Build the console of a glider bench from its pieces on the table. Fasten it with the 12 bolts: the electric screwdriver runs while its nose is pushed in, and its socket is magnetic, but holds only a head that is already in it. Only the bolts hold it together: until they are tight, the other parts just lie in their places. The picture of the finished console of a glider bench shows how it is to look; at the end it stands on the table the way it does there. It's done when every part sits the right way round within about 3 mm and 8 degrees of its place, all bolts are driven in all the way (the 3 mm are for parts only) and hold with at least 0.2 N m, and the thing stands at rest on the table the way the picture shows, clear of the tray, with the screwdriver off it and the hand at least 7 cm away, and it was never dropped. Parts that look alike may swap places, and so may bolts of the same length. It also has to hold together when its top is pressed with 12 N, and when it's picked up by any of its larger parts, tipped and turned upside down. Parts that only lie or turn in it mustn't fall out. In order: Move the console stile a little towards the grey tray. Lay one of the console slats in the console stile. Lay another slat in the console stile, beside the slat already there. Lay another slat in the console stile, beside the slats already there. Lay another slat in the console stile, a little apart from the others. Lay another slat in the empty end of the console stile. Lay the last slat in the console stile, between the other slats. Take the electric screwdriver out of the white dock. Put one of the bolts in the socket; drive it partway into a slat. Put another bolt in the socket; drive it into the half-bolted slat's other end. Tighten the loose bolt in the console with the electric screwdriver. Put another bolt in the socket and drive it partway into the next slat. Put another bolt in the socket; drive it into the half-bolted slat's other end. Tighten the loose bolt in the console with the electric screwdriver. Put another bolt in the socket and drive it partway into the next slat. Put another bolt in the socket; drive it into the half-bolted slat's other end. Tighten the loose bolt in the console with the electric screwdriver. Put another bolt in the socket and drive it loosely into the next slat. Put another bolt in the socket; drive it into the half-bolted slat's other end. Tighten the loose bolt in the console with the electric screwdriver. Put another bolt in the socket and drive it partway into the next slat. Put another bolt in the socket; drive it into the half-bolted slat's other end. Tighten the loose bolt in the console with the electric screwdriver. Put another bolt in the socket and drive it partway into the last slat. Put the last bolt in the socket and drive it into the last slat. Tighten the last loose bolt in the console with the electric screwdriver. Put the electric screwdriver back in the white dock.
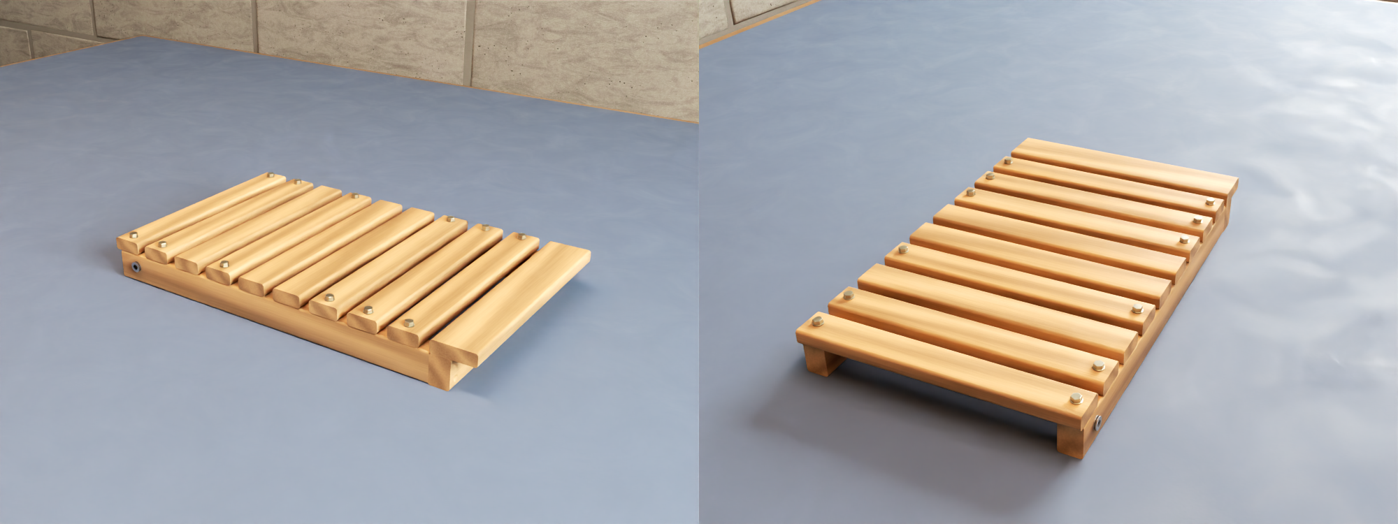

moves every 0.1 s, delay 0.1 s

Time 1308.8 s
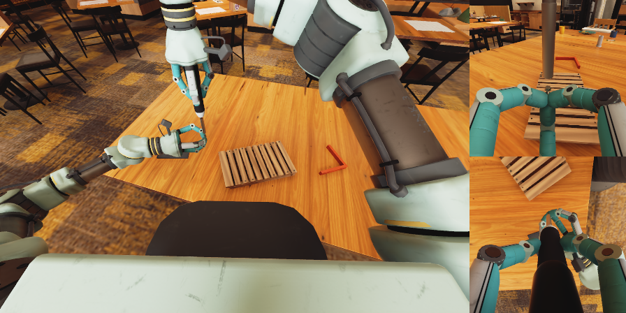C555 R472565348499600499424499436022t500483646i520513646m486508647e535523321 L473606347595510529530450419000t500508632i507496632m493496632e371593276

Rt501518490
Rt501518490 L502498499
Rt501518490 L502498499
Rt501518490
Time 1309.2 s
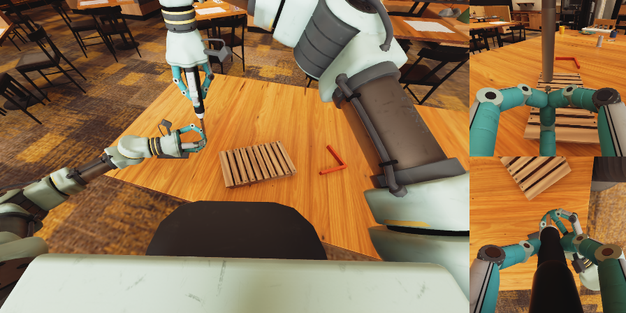C554 R472565348499600499424499435022t500483646i520513646m486508647e535523321 L473606347595510529530450419000t500508632i507496632m493496632e371593276

Rt501518490
R501498498t501518490
Rt501518490
Rt501518490
Rt501518490
Rt501518490
Rt501518490
Rt501518490
Rt501518490
Rt501518490
Rt501518490
Rt501518490
Rt501518490
Rt501518490
Rt501518490
Rt501518490
Rt501518490
Rt501518490
Rt501518490
Rt501518490
Rt501518490
Rt501518490
Rt501518490
Rt501518490
Rt501518490
Rt501518490
Rt501518490
Rt501518490
Rt501518490
Rt501518490
Rt501518490 L501498499
Rt501518490 L501495499
Rt501518490 L500494499
Rt501518490 L500494498
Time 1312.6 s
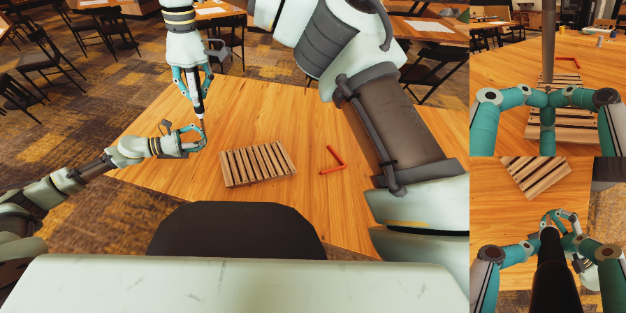C554 R472565348499600499424499435022t500483646i520513646m486508647e535523321 L473606347595510529530450419000t500508632i507496632m493496632e371593277

Rt501518490
Rt501518490
Rt501518490
Rt501518490
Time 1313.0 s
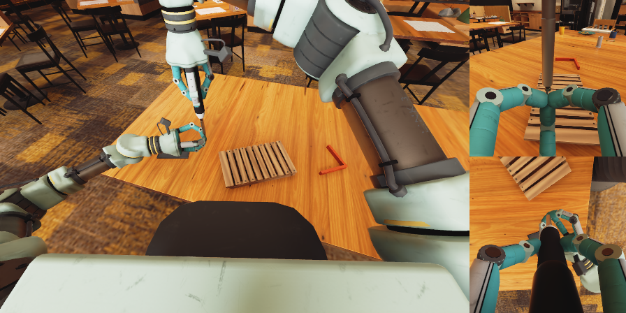C554 R472565348499600499424499435022t500483646i520513646m486508647e535523321 L473605347595510529530450419000t500508632i507496632m493496632e371592276

Rt501518490
Rt501518490m524490485
Rt501518490
Rt501518490
Rt501518490
Rt501518490
Rt501518490
Rt501518490
Rt501518490
Rt501518490
Rt501518490
Rt501518490
Rt501518490
Rt501518490 L502498499
Rt501518490
Rt501518490 L502497499
Rt501518490
Rt501518490 L501496498
Rt501518490 L501496498
Rt501518490 L501495499
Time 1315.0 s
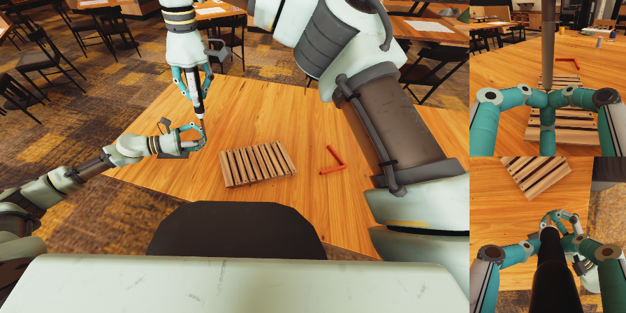C554 R472565348499600499424499435022t500483646i520513646m486508647e535523321 L473604347595510529530450419000t500508632i507496632m493496632e371592277

Rt501518490 L501496499
Rt501518490 L501496499
Rt501518490 Li495503497m505503497
Rt501518490 Lt500496497i494503496m506504496
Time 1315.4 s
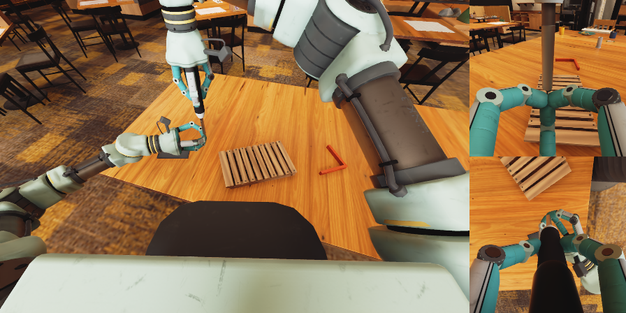C554 R472565348499600499424499435022t500483646i520513646m486508647e535523321 L473604347595510529530450419000t500508632i507496632m493496632e371591277

Rt501518490 Lt500495497
Rt501518490 Li493504495m507504495
Rt501518490i472484481
Rt501518490
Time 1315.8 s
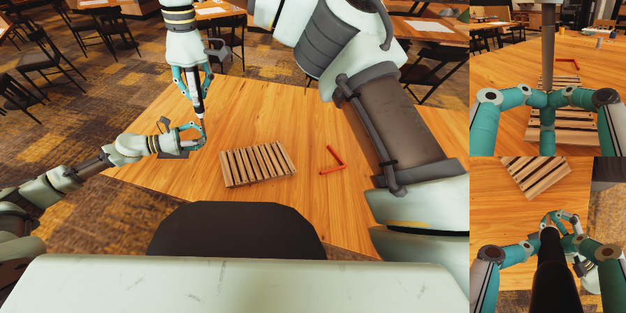C554 R472565348499600499424499435022t500483646i520513646m486508647e535523321 L473604347595510529530450419000t500507632i507496632m493495632e371591277

Rt501518490
Rt501518490
Rt501518490
Rt501518490
Rt501518490
Rt501518490
Rt501518490
Rt501518490
Rt501518490
Rt501518490 L501499499
Rt501518490 L502500499
Rt501518490
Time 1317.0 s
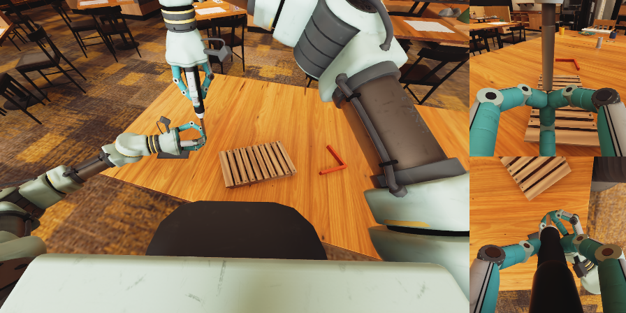C554 R472565348499600499424499435022t500483646i520513646m486508647e535523321 L473604347595510529530450419000t500507632i507496632m493495632e371592277

Rt501518490 L501499499
Rt501518490 L500498500
Rt501518490
Rt501518490
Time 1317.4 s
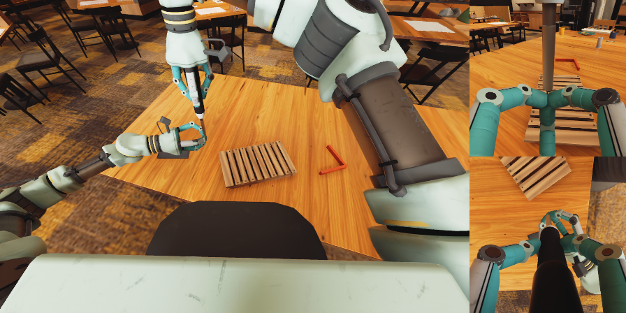C554 R472565348499600499424499435022t500483646i520513646m486508647e535523321 L473604347595510529530450419000t500507632i507496632m493495632e371592277

Rt501518490i472483481 L502498499t500497498i496503497m505503497
Rt501518490 L502498498
Rt501518490 L502497498
Rt501518490 L501497498
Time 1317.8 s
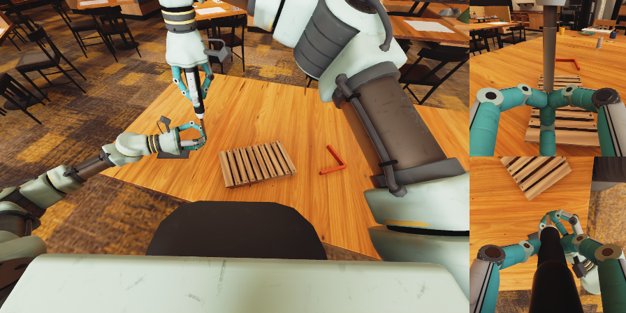C554 R472565348499600499424499435022t500483646i520513646m486507647e535523321 L473604347595510529530450419000t500507632i507496632m493496633e371591277

R501498498t501518490
Rt501518490
Rt501518490
Rt501518490
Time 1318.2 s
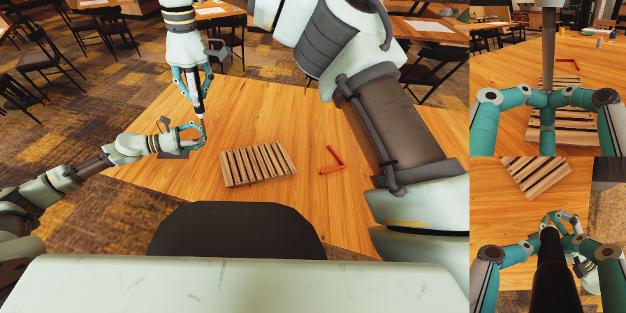C554 R472565348499600499424499435022t500483646i520513646m486507647e535523321 L473603347595510529530450419000t500507632i507496632m493496633e371591277

Rt501518490
Rt501518490
Rt501518490
Rt501518490i472484481
Rt501518490
Rt501518490
Rt501518490
Rt501518490
Rt501518490
Rt501518490
Rt501518490 L501499498
Rt501518490 L501500498m504503497
Rt501518490 L501502499t500498499i497502498m503502498
Rt501518490 L501504499
Rt501518490 L501506499
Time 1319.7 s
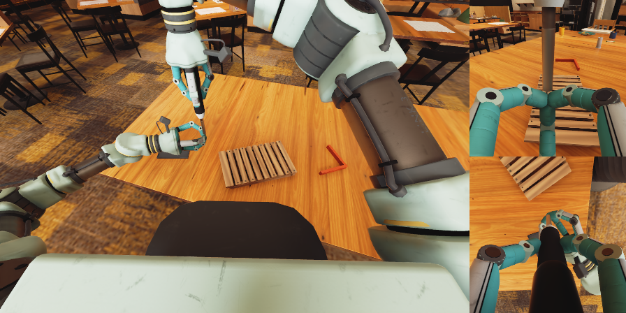C554 R472565348499600499424499435022t500483646i520513646m486508647e535523321 L473604347595510529530450419000t500507632i507496633m493496633e371592277

Rt501518490 L501507499
Rt501518490 L502508499i498501498m502502498
Rt501518490 L502506499
Rt501518490 Lt500499499i498501499
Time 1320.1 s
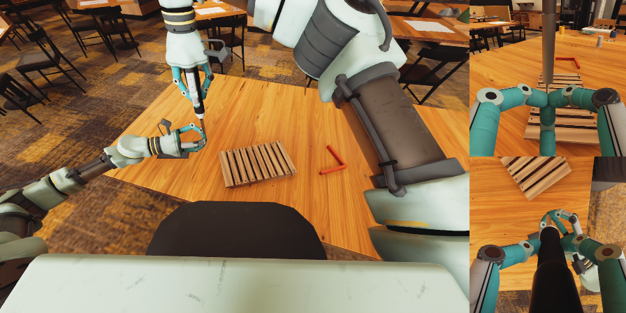C554 R472565348499600499424499435022t500483646i520513646m486508647e535523321 L473607347595510529530450419000t500507632i507496632m493496633e372594276

Rt501518490 L501501498
Rt501518490 Lm502501499
Rt501518490 Lm502501499
Rt501518490 L501498499
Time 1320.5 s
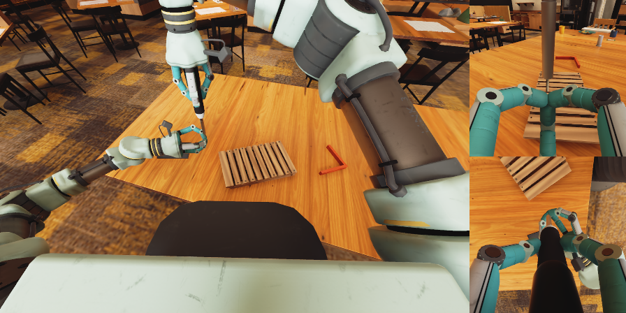C554 R472565348499600499424499435022t500483646i520513646m486508647e535523321 L473608347595510529530450419000t500508633i507496633m493496633e372594276

Rt501518490
Rt501518490
Rt501518490
Rt501518490
Rt501518490
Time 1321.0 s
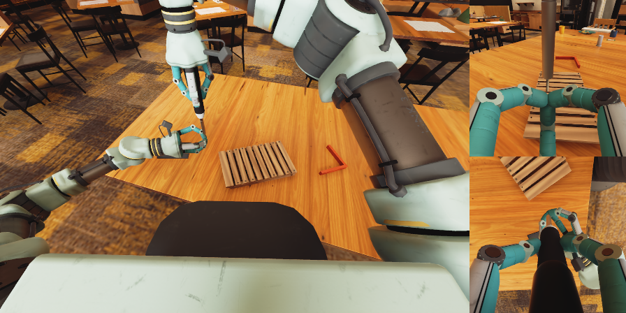C554 R472565348499600499424499435022t500483646i520513646m486508647e535523321 L473608347595510529530450419000t500508633i507496633m493496633e372594276

Rt501518490
Rt501518490
Rt501518490
Rt501518490
Rt501518490
Rt501518490
Rt501518490
Rt501518490
Rt501518490
Rt501518490
Rt501518490
Rt501518490
Rt501518490
Rt501518490
Rt501518490
Rt501518490i473483481
Rt501518490
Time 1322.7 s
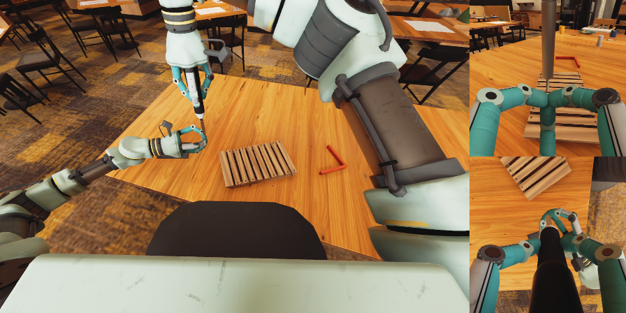C554 R472565348499600499424499435022t500483646i520513646m486508647e535523321 L473608347595510529530450419000t500508633i507496633m493496633e372594276

Rt501518490
Rt501518490
Rt501518490
Rt501518490
Rt501518490
Rt501518490
Rt501518490
Rt501518490
Rt501518490
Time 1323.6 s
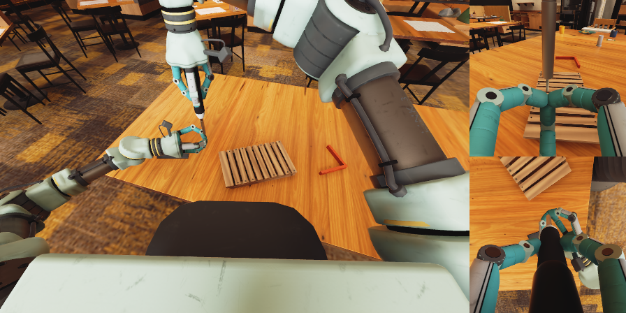C554 R472565348499600499424499435022t500483646i521513646m486508647e535523321 L473608347595510529530450419000t500508633i507496633m493496633e372594276

Rt501518490
Rt501518490
Rt501518490
Rt501518490
Rt501518490
Rt501518490
Rt501518490
Rt501518490i472484481
Rt501518490
Rt501518490
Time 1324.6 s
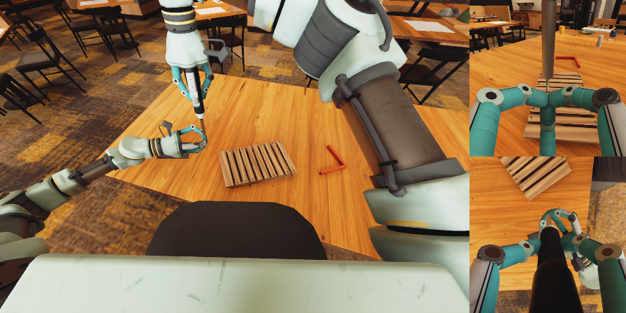C554 R472565348499600499424499435022t500483646i520513646m486508647e535523321 L473608347595510529530450419000t500508633i507496633m493496633e372594276

Rt501518490
Rt501518490
Rt501518490
Rt501518490
Rt501518490
Rt501518490
Rt501518490
Rt501518490
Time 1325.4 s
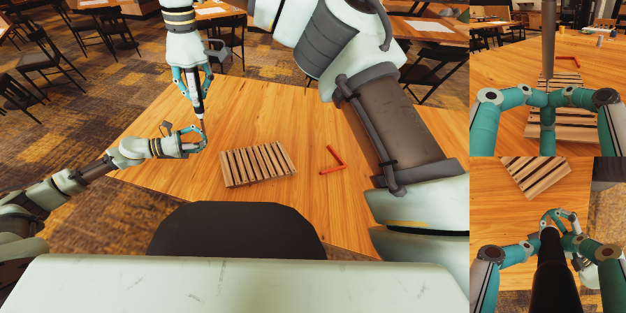C554 R472565348499600499424499435022t500483646i520513646m486508647e535523321 L473608347595510529530450419000t500508633i507496633m493496633e372594276

Rt501518490
Rt501518490
Rt501518490
Rt501518490
Rt501518490
Rt501518490
Rt501518490
Rt501518490
Rt501518490
Rt501518490
Rt501518490i473483481
Rt501518490
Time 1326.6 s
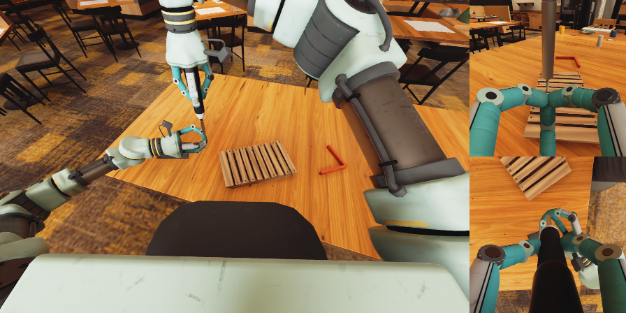C554 R472565348499600499424499435022t500483646i520513646m486508647e535523321 L473608347595510529530450419000t500508633i507496633m493496633e372594276

Rt501518490
Rt501518490
Rt501518490
Rt501518490
Rt501518490
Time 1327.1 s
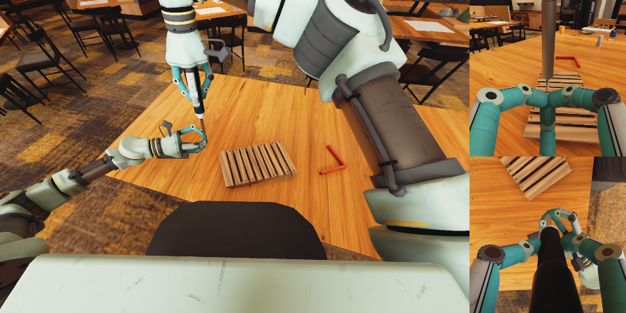C554 R472565348499600499424499435022t500483646i521513646m486508647e535523321 L473608347595510529530450419000t500508633i507496633m493496633e372594276

Rt501518490
Rt501518490
Rt501518490
Rt501518490
Rt501518490
Rt501518490
Rt501518490
Rt502518490
Rt502518490
Rt502518490
Rt502518490
Rt502518490
Rt502518490
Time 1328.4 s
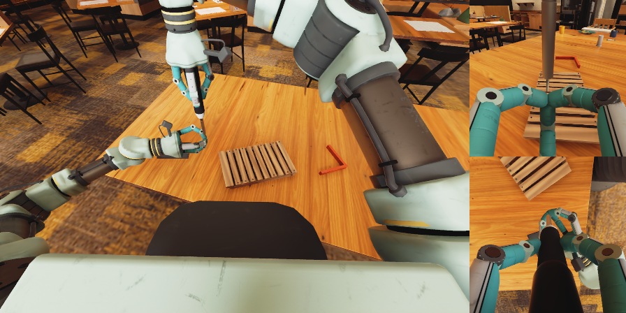C554 R472565348499600499424499435022t500483646i521513646m486508647e535523321 L473608347595510529530450419000t500508633i507496633m493496633e372594276

Rt502518490
Rt502518490i472484481
Rt502518490
Rt502518490
Rt502518490
Rt502518490
Rt502518490
Rt502518490
R508498493500498500500t502518490 L493502496t500500499i499500499m501501499
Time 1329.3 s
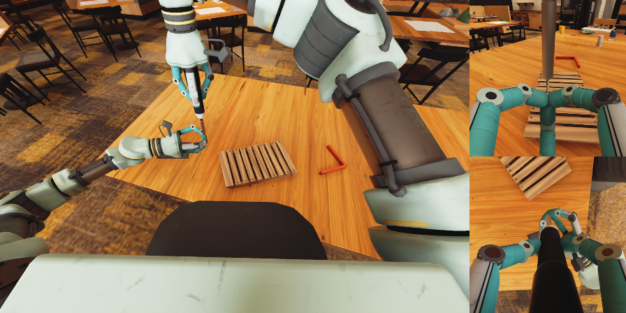C554 R472565348499600499424499435022t500483646i520513646m486508647e535523321 L473608347595510529530450419000t500508633i507496633m493496633e372594276

R518499485500495500500t502518490 L481506494500500501500t500503500i502499500m498499500
R532506474500490500500t502518490 L467512499496497509500t500506500i504497500m496498500
R543515465500487500500t502518490 L457516508491494521500i505497500m495497500
R548524460500485500500t502518490 L451518518487490531500
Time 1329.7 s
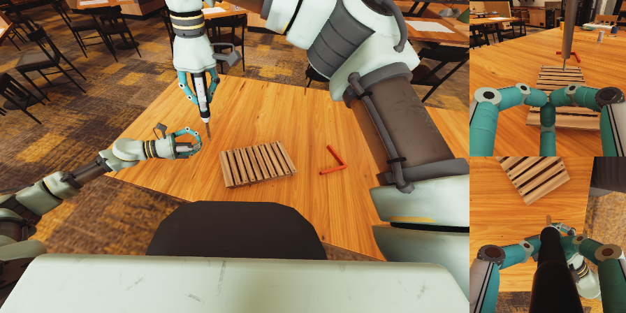C554 R480567341499600499430499429022t500483646i520513646m486508647e547525324 L464612347593519530536449422008t500513632i510494632m490494632e368589273

R549528459500485500500t502518491 L448519524485488536500m498499500e485440516
R545531462500485500500t502518491 L447520527483487538500
R541534466499485499500t502518490i473483481 L447522530483486540500
R532537473499488499500t502518490 L448523531481483539500
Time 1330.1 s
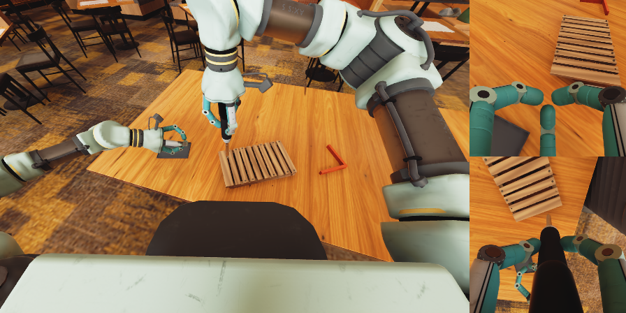C554 R495578329499600500443499418022t500483646i520513646m486508647e563534325 L446620356572560534565458437012t500514632i512493632m488493632e364570279

R522541480t502518490e521536503 L450526531480479537500
R513543488t502518490 L453528531479474535500e525487543
R506544493t502518490 L455531531478472533500
R503541497t502518490 L457533531478471532500
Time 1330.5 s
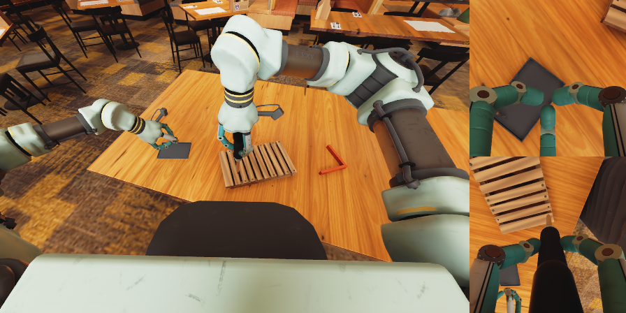C554 R500593324500600499448499414022t500483646i520513646m486508647e569546326 L428631366533590529591478466012t500514632i512493632m488493632e370564291

R502537498t502518490 L458534531478472532500
R502529499t502518490 L464529527481475528500
R502521499t502518490 L473523520485480523500
R501511499t502518491 L483514512490487515500
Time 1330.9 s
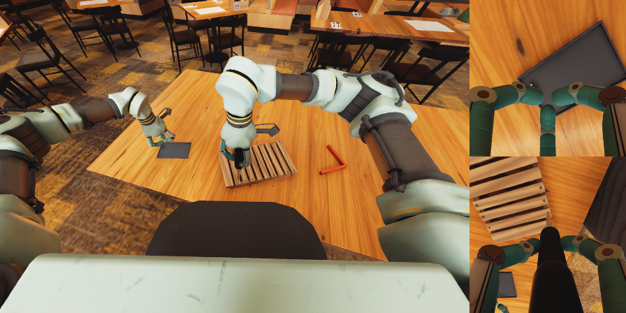C555 R501605324500600499448499414022t500483646i520513646m486508647e570554326 L412642376493599510600507499012t500514632i512493632m488493632e385563308

R501504498t502518491
Rt502518491
Rt502518490
Rt502518490
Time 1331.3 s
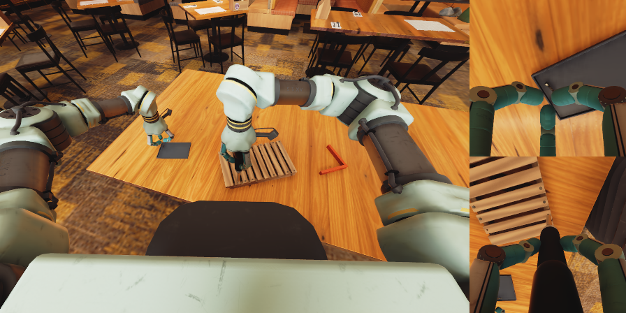C555 R501606324500600499448499414022t500483646i520513646m486508647e570555326 L411644377488599506599512502012t500514632i512493632m488493632e390563312

Rt502518490
Rt502518491
Rt502518491
Rt502518491
Rt502518490
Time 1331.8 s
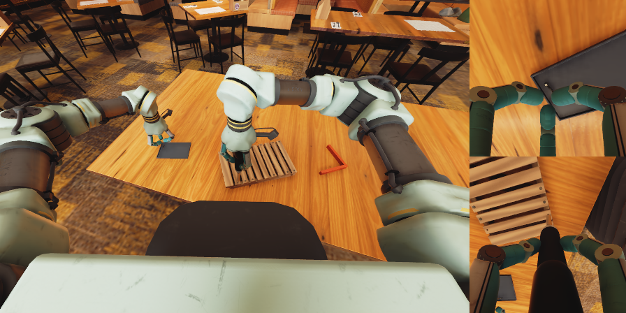C555 R501606324500600499448499414022t500483646i520513646m486508647e570555326 L411644377488599506599511502012t500514632i512493632m488493632e390563312

Rt502518490
Rt502518490
Rt502518491
Rt502518491
Rt502518491
Rt502518491
Rt502518490
Rt502518490
Rt502518490
Rt502518491
Rt502518491
Rt502518491
Rt502518491
Rt502518491
Rt502518490
Rt502518490
Rt502518491
Rt502518491i473484482
Rt502518491
Rt502518490i472484481
Rt502518490
Rt502518490
Rt502518491
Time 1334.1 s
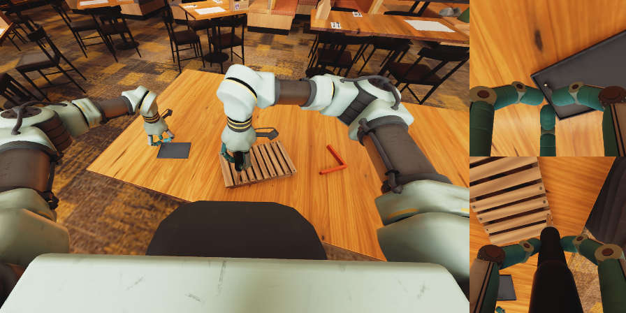C555 R501606324500600499448499414022t500483646i520513646m486508647e570555326 L411644377488599506599511502012t500514632i512493632m488493632e390563312

Rt502518491
Rt502518491
Rt502518491
Rt502518491
Rt502518491i473484482
Rt502518491
Rt502518490
Rt502518490i473483481
Rt502518490
R500499499t502518491
R500501499t502518491
